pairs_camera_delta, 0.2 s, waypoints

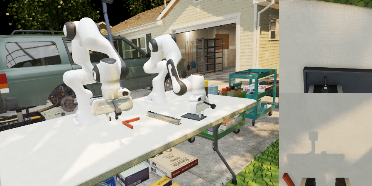R -129 121 961, 3 95 31, -92 15 -37, 24. L 423 152 1340, 14 98 13, -70 19 -69, 7. Camera 447, -8 -98 -19

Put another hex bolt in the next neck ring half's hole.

L: grip=-3
